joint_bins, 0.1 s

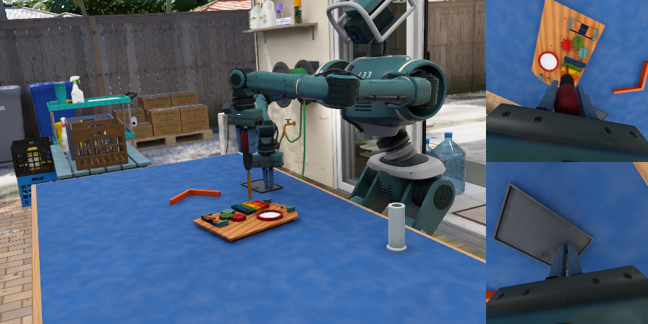R joints 80 55 -105 123 -108 74 -162, 351 -209 15, 0 0 -100, -80 60 0, 6. L joints 96 12 -86 70 -86 97 79, 526 28 218, 0 0 -100, 34 -94 0, 34. Torso joints 338. Base. Camera 1083 1354 520, -37 -90 -23, -92 39 -7

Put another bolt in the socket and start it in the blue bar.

128 129 128 127 129 128 125 0 128 128 128 128 128 128 128 1 128 128 128 128
